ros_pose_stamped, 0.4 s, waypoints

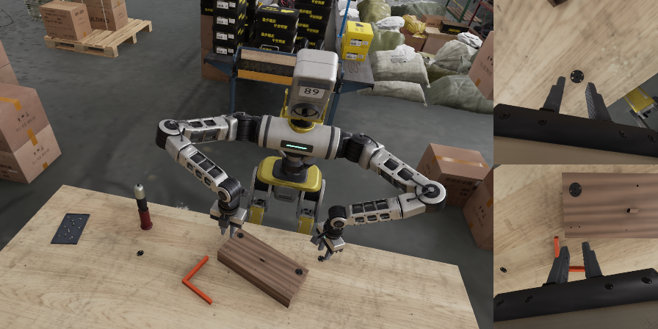R 399 -178 171, -1 1 -100, 16 99 1, 22. L 302 179 50, 0 0 -100, -85 -53 0, 34. Base. Camera 1078 -28 1077, -75 -12 -65, -21 97 7
right_pose: {position: {x: 0.3986, y: -0.1784, z: 0.1713}, orientation: {x: -0.080, y: -0.997, z: -0.003, w: 0.003}}
right_gripper: {position: 0.0218}
left_pose: {position: {x: 0.3024, y: 0.1791, z: 0.0501}, orientation: {x: 0.875, y: -0.484, z: 0.000, w: 0.001}}
left_gripper: {position: 0.0340}
base: {forward: 0.0000, left: 0.0000, turn_left: 0.000}

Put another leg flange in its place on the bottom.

left_pose: {position: {x: 0.2995, y: 0.1782, z: 0.0100}, orientation: {x: 0.873, y: -0.487, z: -0.001, w: 0.001}}
base: {forward: -0.0001, left: 0.0000, turn_left: 0.000}
